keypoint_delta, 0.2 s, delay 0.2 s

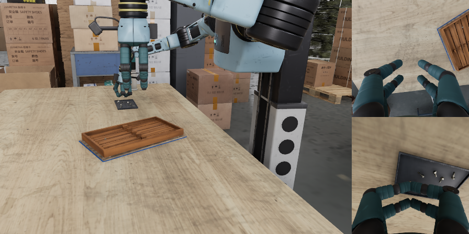R -266 388 1412, -15 98 -9, 53 0 -85, 0, tips 19 -4 108, 19 4 108, -19 6 109, -19 -6 109. L -87 134 638, 0 100 0, -10 0 99, 29, tips 19 22 130, 19 -23 131, -19 -23 131, -19 23 131. Base. Camera 411, 1 32 95, 100 -2 0

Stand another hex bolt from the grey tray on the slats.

R509488476t500502499i500497498m500495497r500505497 L500500500t500501500i500501500m500500500r500500500 B500500500
